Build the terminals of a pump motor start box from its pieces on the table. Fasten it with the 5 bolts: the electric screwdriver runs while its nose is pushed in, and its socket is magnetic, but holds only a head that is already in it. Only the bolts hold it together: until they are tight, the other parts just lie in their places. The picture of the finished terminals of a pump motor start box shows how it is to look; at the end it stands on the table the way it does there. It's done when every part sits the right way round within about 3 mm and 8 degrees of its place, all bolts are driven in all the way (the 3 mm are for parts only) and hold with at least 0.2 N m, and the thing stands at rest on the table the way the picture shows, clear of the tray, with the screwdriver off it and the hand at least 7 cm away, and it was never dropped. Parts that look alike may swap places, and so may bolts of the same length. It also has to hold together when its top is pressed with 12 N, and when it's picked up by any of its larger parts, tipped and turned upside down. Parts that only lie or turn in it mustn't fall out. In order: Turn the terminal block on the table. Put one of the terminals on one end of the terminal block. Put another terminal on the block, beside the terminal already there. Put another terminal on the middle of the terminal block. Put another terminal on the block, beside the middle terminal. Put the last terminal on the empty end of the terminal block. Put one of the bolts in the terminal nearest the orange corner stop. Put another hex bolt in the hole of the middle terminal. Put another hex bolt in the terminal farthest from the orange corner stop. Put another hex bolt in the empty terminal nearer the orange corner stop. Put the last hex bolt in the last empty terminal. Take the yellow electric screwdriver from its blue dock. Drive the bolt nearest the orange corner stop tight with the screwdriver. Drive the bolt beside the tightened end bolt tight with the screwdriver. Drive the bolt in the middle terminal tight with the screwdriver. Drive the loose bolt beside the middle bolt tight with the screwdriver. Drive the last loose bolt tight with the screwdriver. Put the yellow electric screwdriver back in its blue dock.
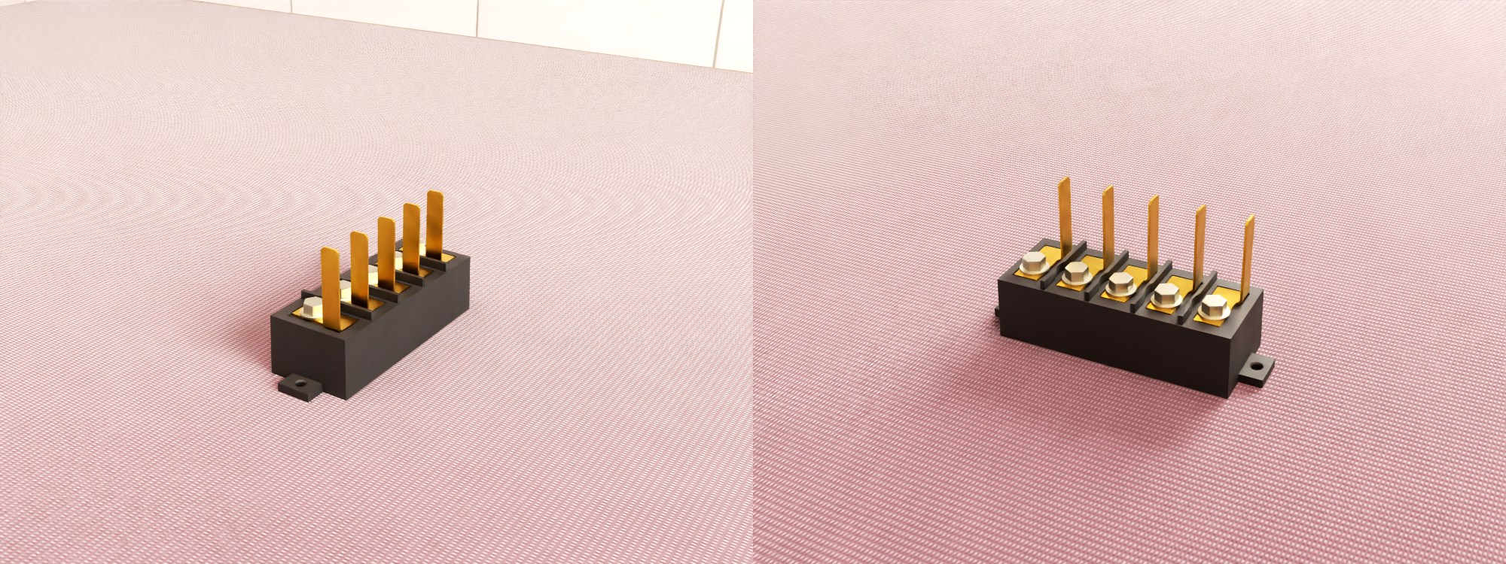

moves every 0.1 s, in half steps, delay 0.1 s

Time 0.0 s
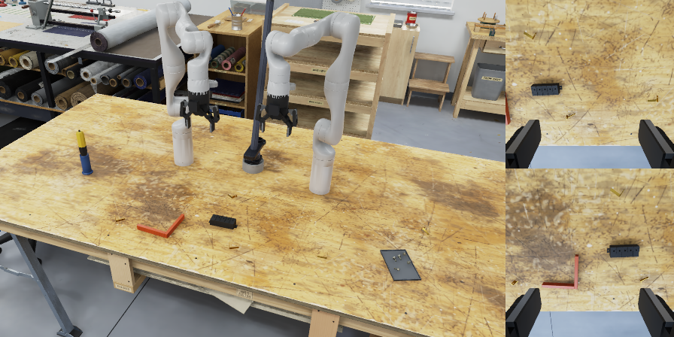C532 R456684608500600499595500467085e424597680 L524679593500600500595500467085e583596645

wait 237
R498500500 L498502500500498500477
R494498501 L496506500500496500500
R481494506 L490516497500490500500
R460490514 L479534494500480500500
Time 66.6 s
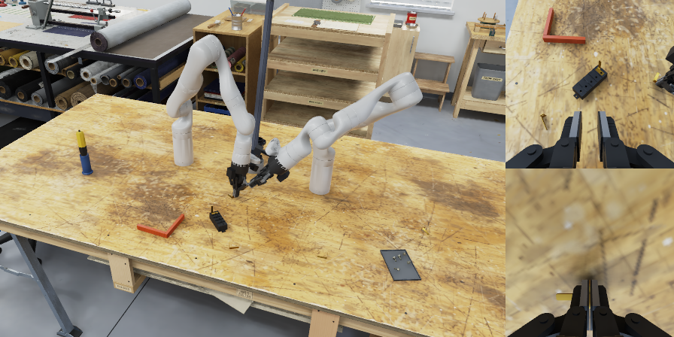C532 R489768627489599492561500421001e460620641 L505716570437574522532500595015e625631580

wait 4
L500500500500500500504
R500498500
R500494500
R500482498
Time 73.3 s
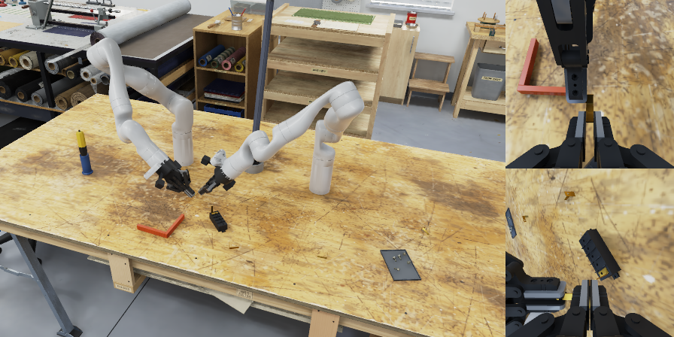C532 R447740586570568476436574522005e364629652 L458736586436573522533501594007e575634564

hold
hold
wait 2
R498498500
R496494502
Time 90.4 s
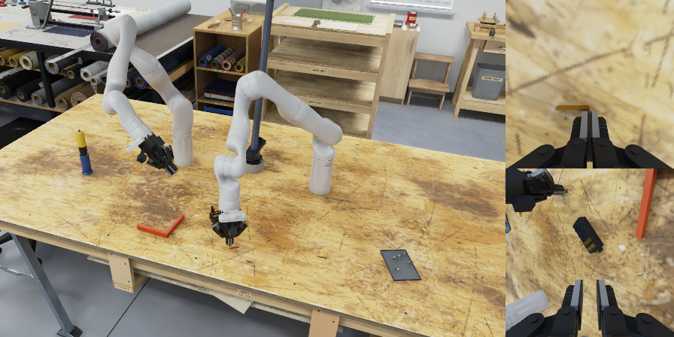C532 R429721596563574478430567524013e376611674 L485765547500600500402500482000e503640609

hold
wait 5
R500500500500500500506 L500498500
L500494500
L500486500
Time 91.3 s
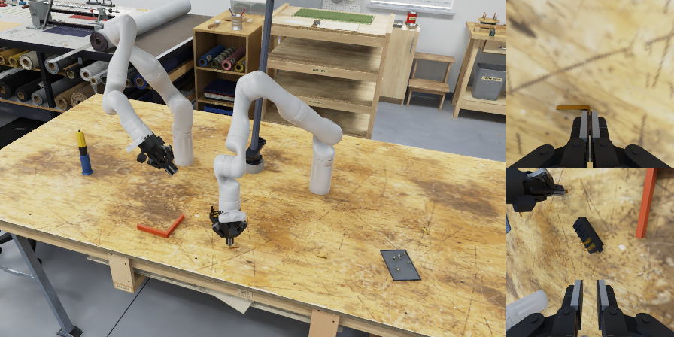C532 R429721596563574478430567524020e376611674 L485765547500600500402500482001e504640609

L500474500500498500500
L500464504500490504500
L503460506499478506500
L507466513501462512500
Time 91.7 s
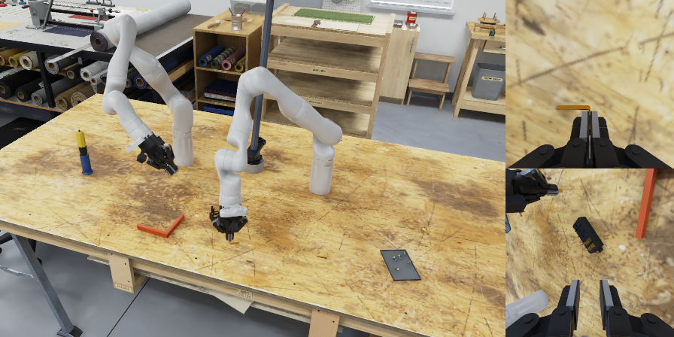C532 R429721596563574478430567524019e376611674 L485758548498600500403498474001e506635611

L508472519504444517500
L510478523508432521500e526466519
L509482525510428523500
R504500498 L511484525514426524500
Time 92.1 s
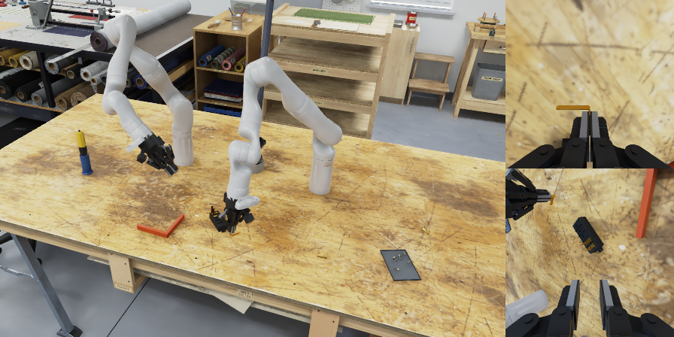C532 R429721596564574478430567524019e376611674 L487753552483599500427488433001e512628615

R508500497 L512482523518426524500
R523502492498498500500 L512482521520426524500
R544506486496494502500 L512484523524428525500e530474501
R567508479494492503500 L511486525526430525500
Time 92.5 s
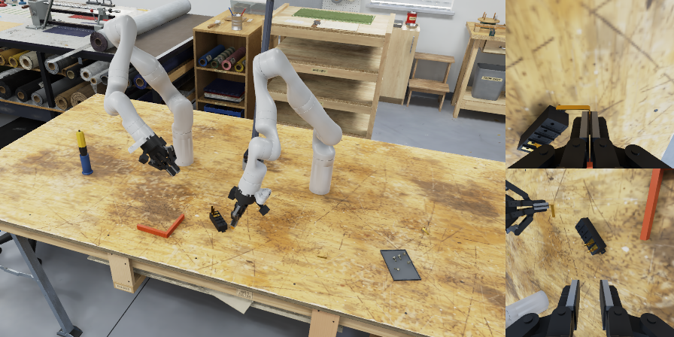C532 R434722594564574478429567522019e377612672 L489749557466594500475491404001e519621616

R583508470492490503500 L512486523530430525500
R596508468490490503500 L510482523534432526500
R600508466490490503500 L512484523536434524500
R598510466490490503500 L512484523538436524500
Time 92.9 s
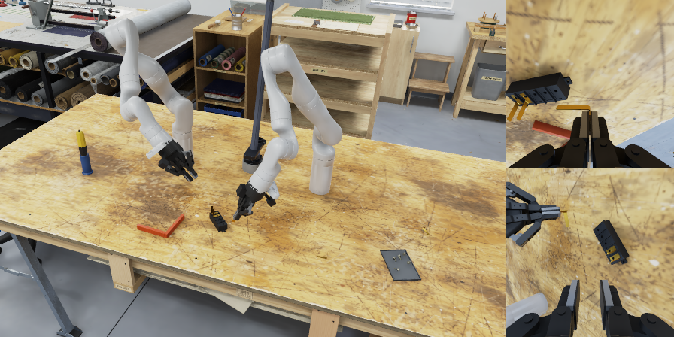C532 R454724588564574479427567512019e381613661 L492746562450586499525514404001e526617614

R594512466489490505500 L512484523542438524500e522494478
R590514467490490503500 L510482523543440527500
R585516471490492503500 L510482523548442525500
R569520473492494503500 L509484525550444525500
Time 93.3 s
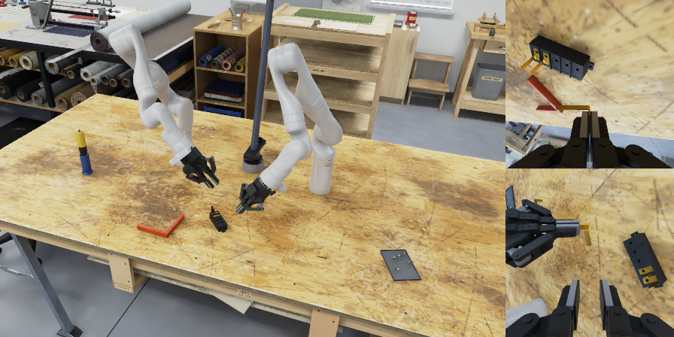C532 R473727581564574478425566502019e389616648 L494743567435576499558548434001e531616609

R554522481 L512484521548448523500
R534524485 L510488519542458520500
R523520490498500500500 L507490513533472515500
R511512493 L505494509519484510500
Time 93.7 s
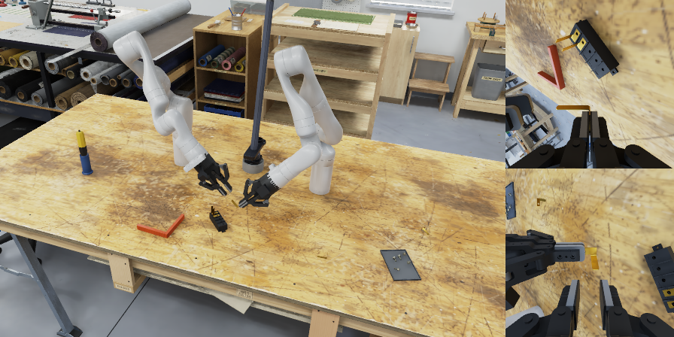C532 R482732578564574478424565499019e393620640 L496740571425566499564572473001e535617602

L504496504510494505500
hold
L500500500500500500500
hold
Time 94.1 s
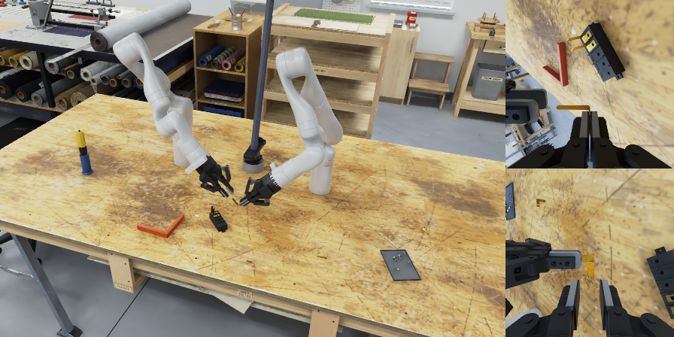C532 R482732578564574478424565499019e393620639 L496739572424565499563574478001e536617601

hold
hold
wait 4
R500502500
R502504498
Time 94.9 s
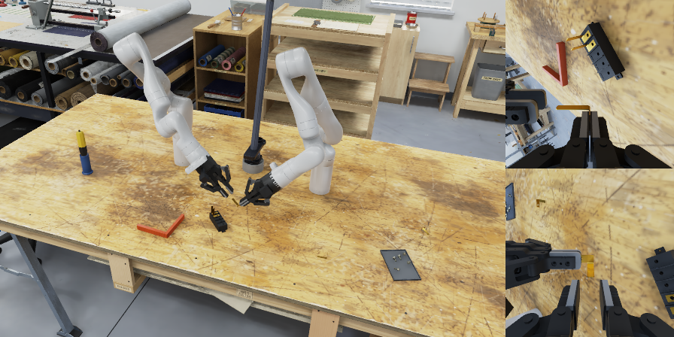C532 R482732577564574478424565499019e393620639 L496739572424565499563574478001e536617601

R506508497
R513514495502500500500
R515518495
R515516495
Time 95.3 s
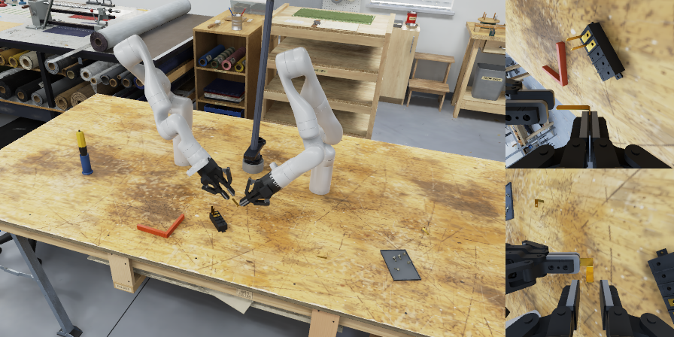C532 R484735577564574479424565499019e394622636 L496739572424565499564574478001e536617601

R511512495500500498500
R508508497
R502504498500500500500
hold
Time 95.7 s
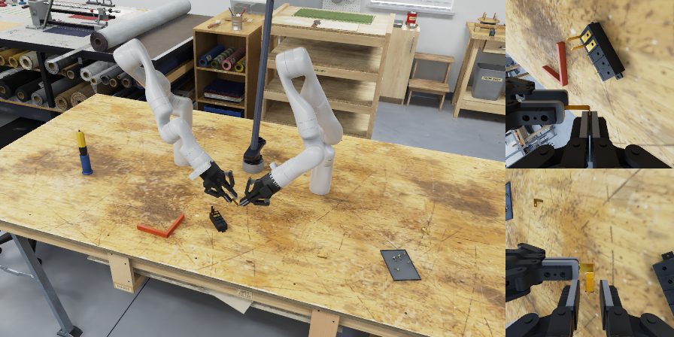C532 R486737576564574479425566499019e394624634 L496739572424565499563574478001e536617601

hold
R500500500500500500481
R500500500
hold
hold
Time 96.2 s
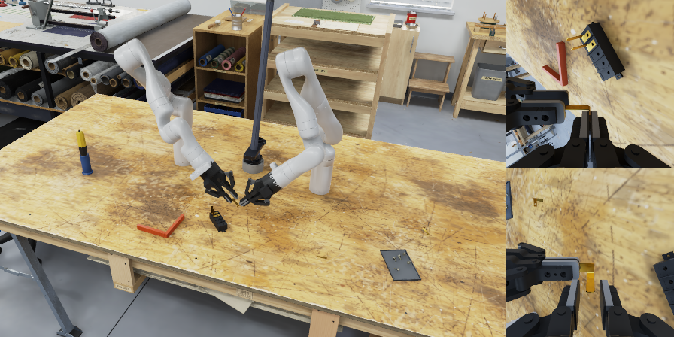C532 R486737576564574479424565499007e394624634 L496739572424565499563574478001e536617601

hold
hold
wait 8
L500500500500500500514
L500500500500500500507
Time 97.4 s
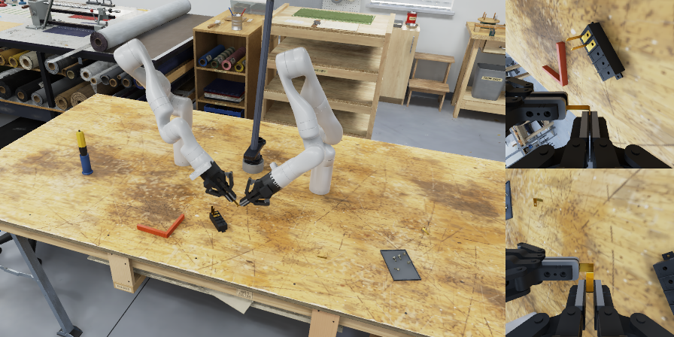C532 R486737576564574479424565499006e394624634 L496739572424565499563574478001e536617601

hold
hold
hold
L502498500
L506496501e498498504
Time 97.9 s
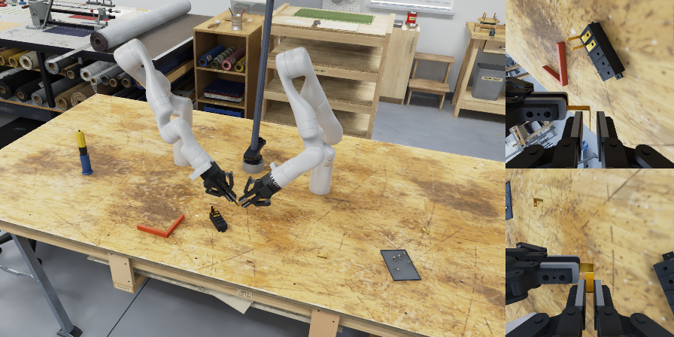C532 R486737576564574479424565499006e394624634 L496739572424565499563574478013e536617601

L514488501
R498502502500498502500 L524480502
R492504503499494512500 L536474498496502500500
R485506505498490522500 L545476497492506497500
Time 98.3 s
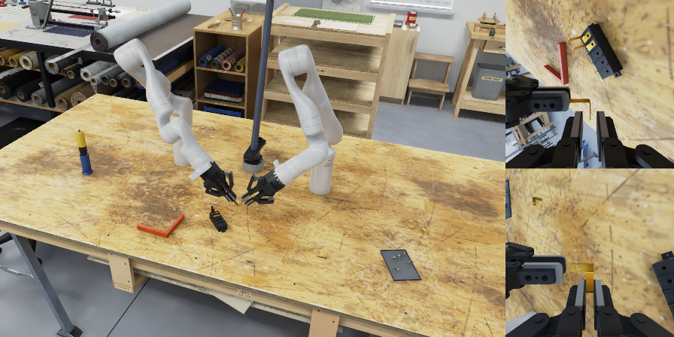C532 R485737576562576480422563498006e396623634 L501735572424565499563574477013e540614603

R477508510498482536500 L545484491481516492500
R467514513497474548500 L546496487471526489500
R462514514500468556500 L546508481463536486500e530488501
R460516516504464559500 L546516479457542484500e549484497
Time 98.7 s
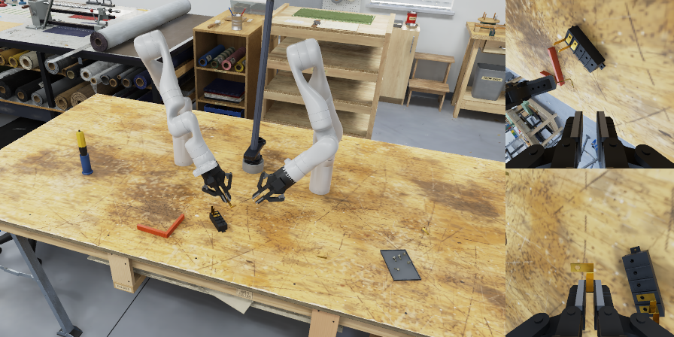C532 R479740579540591488409537482006e418615639 L511734569428570498562562452013e547610604

R460516514504466557500 L544520478456544481500e561480498
R465520512507470549500 L547522477454546481500e565482497
R471524511508474541500 L549524477454550479500e565486497
R477534508507480529500 L551524475454554477500e565488497
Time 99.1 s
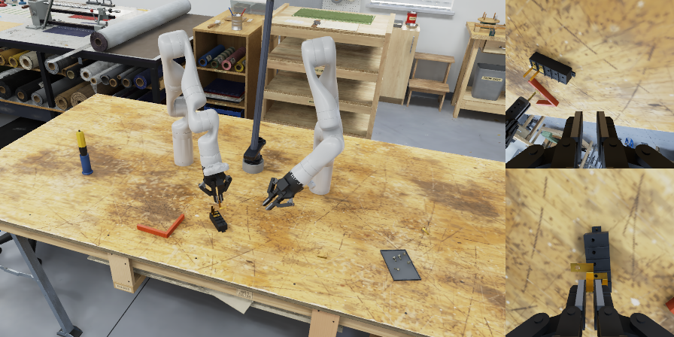C532 R472744582508600498408507462006e435616638 L521739565437578496545532417013e560607603

R487540507504488519500 L555522474454558475500e565490497
R493542505 L557524474456560475500e565494493
R500538504 L557524474458562476500e561496492
R500528500 L557524476460564476500e547500491
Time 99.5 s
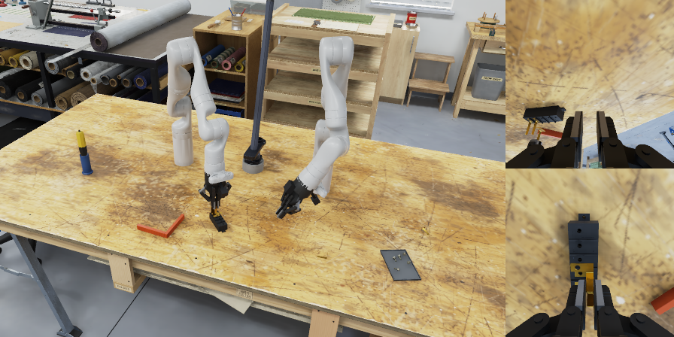C532 R470752583500600500410500457006e440620633 L533744559449586495505497400013e574606601

R502516500 L555524474462566474500e541502490
R502506500 L555524476464566474500
R500504502 L555524472466566474500
L555526474470568475500
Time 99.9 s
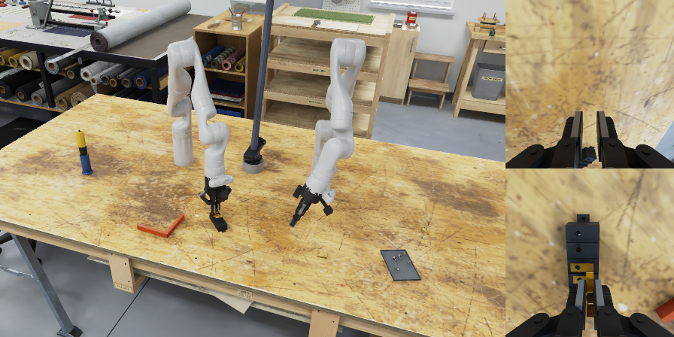C532 R470755583500600500410500457006e441621632 L545749553463592492455475414013e580607598

L555526474473570473500
L555526476475570471500
L555526478477570471500
L555526476481572472500
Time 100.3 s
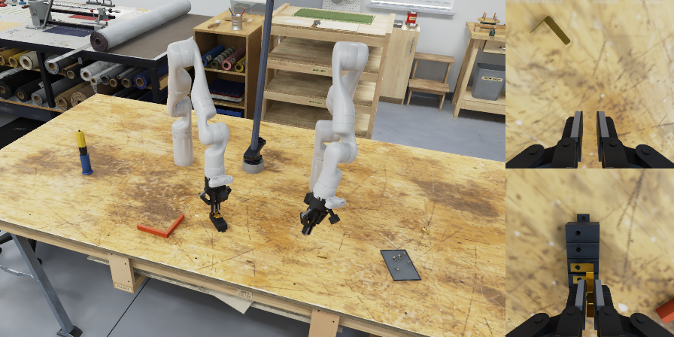C532 R470755583500600500410500457006e441621632 L557754548476597490415474455013e581609594

L555526476483572472500
L553526475485570472500
L551526477489566473500
L542520478492554477500
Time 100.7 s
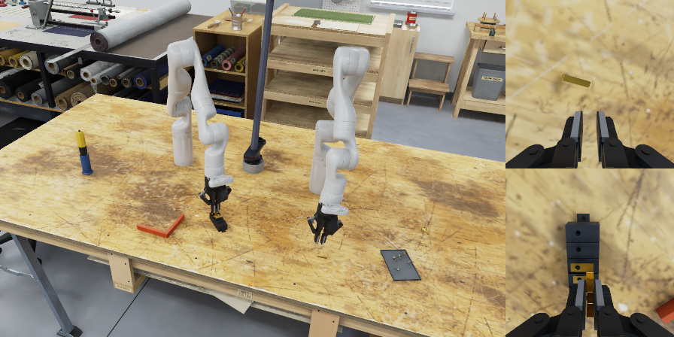C532 R470755583500600500410500457006e441621632 L568760542490599488401491507013e581612589

L532514485496540481500
L519508492497524488500
L509504495
L502502500498502498500
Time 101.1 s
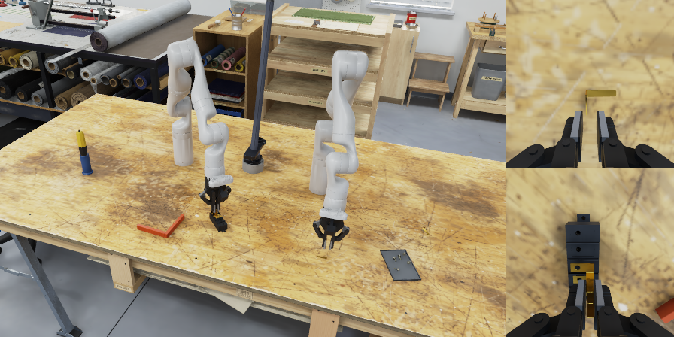C532 R470755583500600500410500457006e441621632 L573762540496599487404500527013e579613587

hold
L500500502500500500500
hold
L500500500
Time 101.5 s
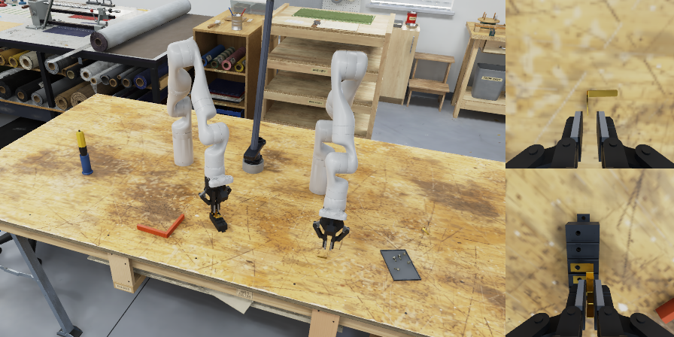C532 R470755583500600500410500457006e441621632 L573762540496599486404500527013e579613587

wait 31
L500502500
R500502498500500502500 L500504500
R500504500501500506500 L502510500
R502508502501500508500 L504520498500498500500
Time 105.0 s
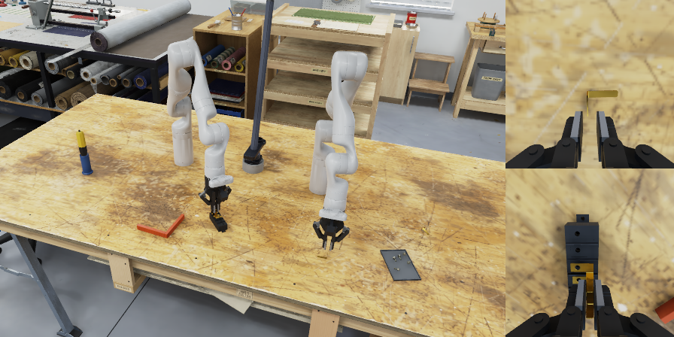C532 R470755583498600501410499457006e442621632 L573763540496599486404500527013e579613586

R502508500501500508500 L504526496
R500508500501502506500 L502524496500498500500
R500506500 L500518496
R500504500500500502500 L500512498
